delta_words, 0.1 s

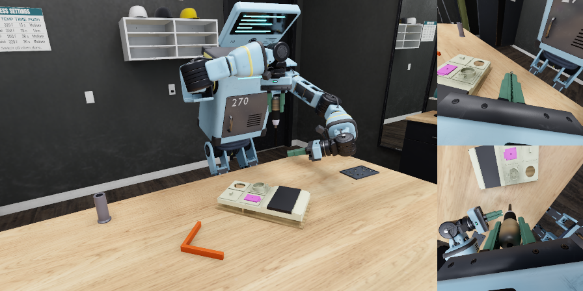R 215 188 1002, 1 100 -1, -92 1 38, 34. L 282 380 1014, -90 26 35, 37 4 93, 2. Base. Camera 1294, -2 31 95, 100 5 0

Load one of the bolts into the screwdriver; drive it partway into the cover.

R right 19 down 5 away 4 ccw 1 close 34 L left 24 up 8 near 6 tipaway 4 ccw 4 tipleft 4 close 2 B500500500
